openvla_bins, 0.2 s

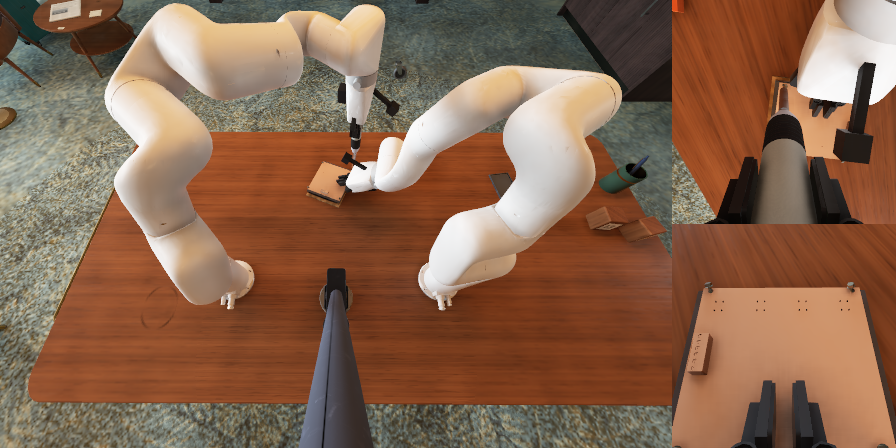R 30 -160 876, -71 -2 71, 40 -83 38, 10. L 62 -292 717, 1 42 91, -27 87 -41, 31. Camera 786, 0 -42 -91

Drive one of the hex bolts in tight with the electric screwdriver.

128 128 128 128 128 128 29 128 128 128 128 128 128 0
